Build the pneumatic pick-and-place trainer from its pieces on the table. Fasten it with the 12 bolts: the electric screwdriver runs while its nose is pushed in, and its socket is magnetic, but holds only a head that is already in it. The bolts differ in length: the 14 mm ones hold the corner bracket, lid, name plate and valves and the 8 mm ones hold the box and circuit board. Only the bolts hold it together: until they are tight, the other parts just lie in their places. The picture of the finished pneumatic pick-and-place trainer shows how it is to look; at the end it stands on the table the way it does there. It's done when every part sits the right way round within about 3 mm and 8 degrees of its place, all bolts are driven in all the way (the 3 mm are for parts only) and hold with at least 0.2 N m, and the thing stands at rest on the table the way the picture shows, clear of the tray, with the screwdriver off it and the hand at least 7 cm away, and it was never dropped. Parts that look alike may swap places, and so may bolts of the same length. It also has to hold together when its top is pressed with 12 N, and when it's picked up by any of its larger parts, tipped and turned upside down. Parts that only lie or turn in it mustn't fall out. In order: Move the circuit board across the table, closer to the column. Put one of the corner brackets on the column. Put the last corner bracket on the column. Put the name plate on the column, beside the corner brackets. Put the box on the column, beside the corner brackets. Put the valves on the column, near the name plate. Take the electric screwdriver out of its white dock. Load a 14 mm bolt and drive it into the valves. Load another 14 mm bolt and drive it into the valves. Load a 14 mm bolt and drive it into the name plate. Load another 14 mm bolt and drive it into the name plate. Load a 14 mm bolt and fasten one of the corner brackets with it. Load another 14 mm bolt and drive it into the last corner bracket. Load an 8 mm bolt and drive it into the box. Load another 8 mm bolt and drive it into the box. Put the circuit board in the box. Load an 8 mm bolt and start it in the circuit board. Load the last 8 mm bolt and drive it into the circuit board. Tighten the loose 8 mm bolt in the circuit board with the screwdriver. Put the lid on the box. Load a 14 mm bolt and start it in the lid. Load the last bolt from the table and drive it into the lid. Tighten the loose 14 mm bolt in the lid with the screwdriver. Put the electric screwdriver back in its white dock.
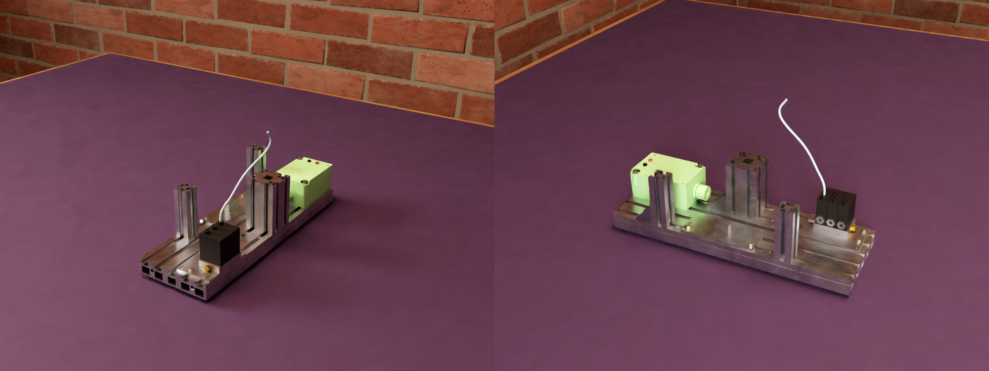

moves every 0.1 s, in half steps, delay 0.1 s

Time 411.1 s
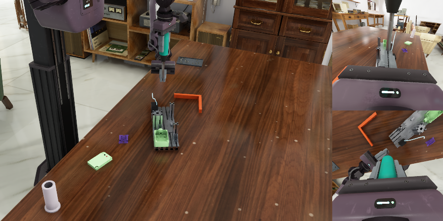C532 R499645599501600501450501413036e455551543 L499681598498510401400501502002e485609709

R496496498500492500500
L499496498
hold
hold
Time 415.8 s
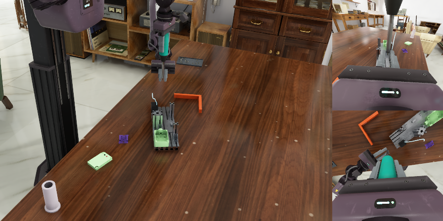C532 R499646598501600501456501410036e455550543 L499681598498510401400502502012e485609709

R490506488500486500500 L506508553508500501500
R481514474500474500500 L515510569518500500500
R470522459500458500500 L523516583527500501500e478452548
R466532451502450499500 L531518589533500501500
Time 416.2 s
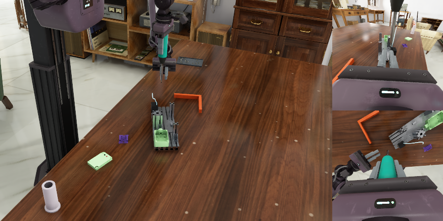C532 R498648596500600501467501406036e454550541 L502684610498518402400501502008e483604715

R466540451502448499500 L534520592537500500500e470454542
R472546461500458500500 L538520594537500500500
R481552474500474500500 L539520595537500500500
R490556488500488500500 L539518595537500500500
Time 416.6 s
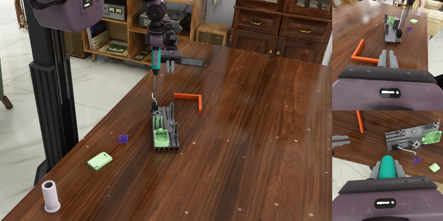C532 R491657586501600502503502400036e452550533 L509688630498542409400500502008e476593725

R495552497 L535518596537500500500
R494540500 L534520595537500500500
R495526497 L535522596537500500500
R497510497 L537520595537500500500
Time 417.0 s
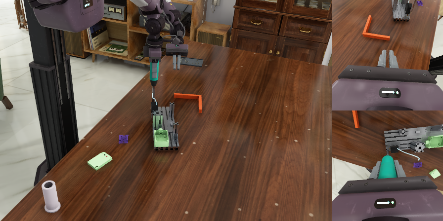C532 R490669585500600501508501400036e455557533 L518693652499566425400499501008e471587729

R496500498 L537516592537500500500
L538516594537500500500
L537516595538500499500
L537516595538500499500
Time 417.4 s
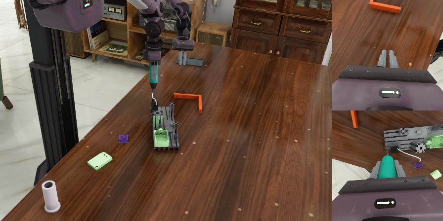C532 R490671584500600502508502400036e455558533 L527698674499584445400499501008e472585728

L538514597537498500500
L538514597537498500500
L536514598538500499500
L534514595536500498500
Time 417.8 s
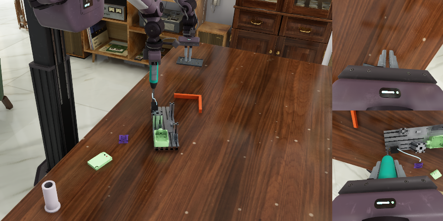C532 R490671584500600502508501400036e455558533 L535701696499596470400499499008e477585725

L534514589536500498500
L527518572528500499500
L519522547520500499500
L510522523511500498500
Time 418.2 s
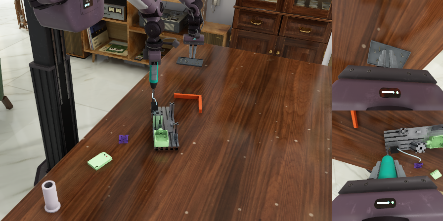C532 R490671584500600501508501400036e455558533 L543705715499600495400499499008e483587719

L502518509
L497512503
hold
hold
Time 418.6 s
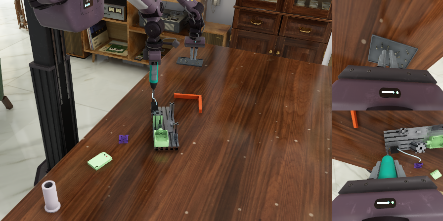C532 R490671584500600502508501400036e455558533 L544710719500600499400500499008e486590716

hold
hold
hold
hold
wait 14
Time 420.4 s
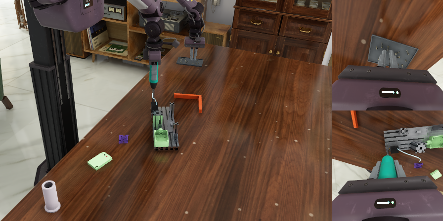C532 R490671584500600502508501400036e455558533 L544710719500600499400500499008e486590716

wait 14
R497500500
R499504498
R497504497
R496502498
R496502498
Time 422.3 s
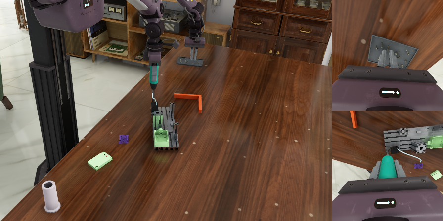C532 R490672584500600502508501400036e455559533 L544710719500600499400500499008e486590716

R497502500
R497502500
R497502500
hold
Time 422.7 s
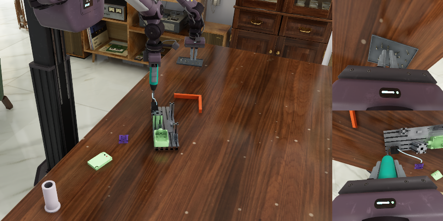C532 R490673584500600501508501400036e455560533 L544710719500600499400500499008e486590716

hold
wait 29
R499498498
R499504498e505500512
R499510498
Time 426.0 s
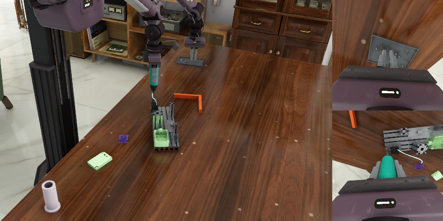C532 R490674584500600502508501400036e456560533 L544710719500600499400500499008e486590716

R497506500
R496504501
R496506498
R496506498
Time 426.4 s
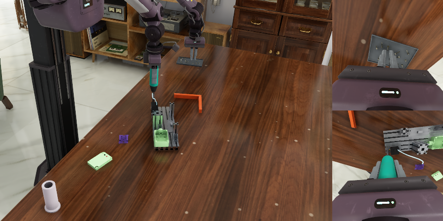C532 R490675585500600501508501400036e456560535 L544710719500600499400500499008e486590715

R497506497
R497506497
hold
R499506498
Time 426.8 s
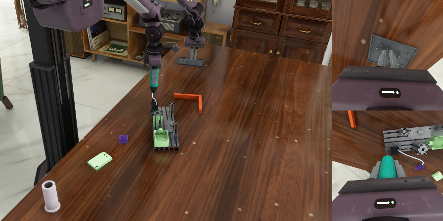C532 R490676584500600501508501400036e456560534 L544710719500600499400500499008e486590715

R497506500
hold
R496506498
hold
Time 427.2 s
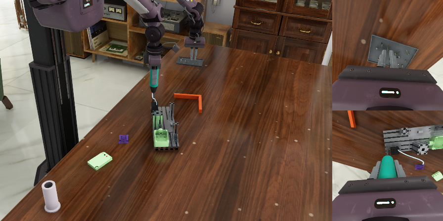C532 R490676584500600501508501400036e456560535 L544710719500600499400500499008e486590715

R496508498
hold
hold
hold
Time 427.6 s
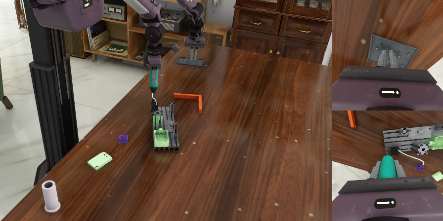C532 R490676584500600501508501400036e456561534 L544710719500600499400500499008e486590715

hold
hold
R497508500
hold
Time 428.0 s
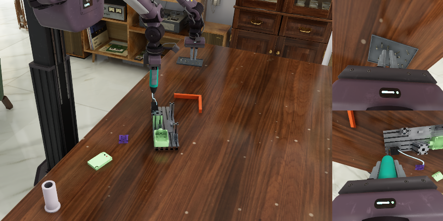C532 R490676584500600501508501400036e456561534 L544710719500600499400500499008e486590715

hold
hold
hold
hold
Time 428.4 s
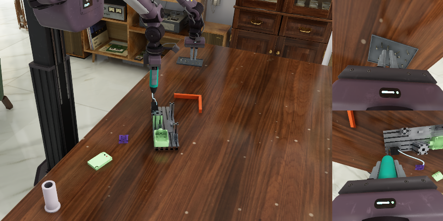C532 R490676584500600501508501400036e457561535 L544710719500600499400500499008e486590715

hold
hold
hold
hold
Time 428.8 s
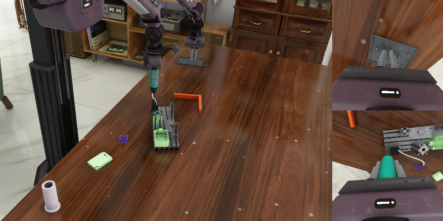C532 R490676584500600501508501400036e457561535 L544710719500600499400500499008e486590715

L497500500
R497506500 L498508504500504500500
R497508500 L498516507500508500500
L498518507500506500500
